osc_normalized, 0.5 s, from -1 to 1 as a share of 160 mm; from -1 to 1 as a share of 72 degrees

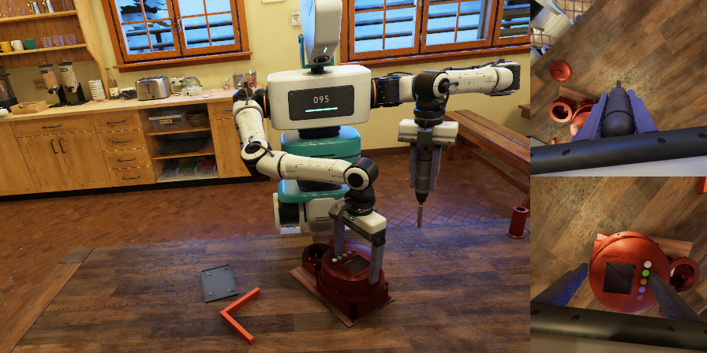R 512 33 130, -6 -3 -100, -84 -53 7, 113. L 400 230 288, 0 0 -100, 51 86 0, 36. Base. Camera 1256 -121 718, -91 -7 -40, -3 99 -10

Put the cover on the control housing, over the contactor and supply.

[0.003, 0.003, 0.094, 0.000, 0.000, 0.000, -0.78, 0.000, 0.000, 0.000, 0.000, 0.000, 0.000, 1.00, 0.000, 0.000, 0.000]
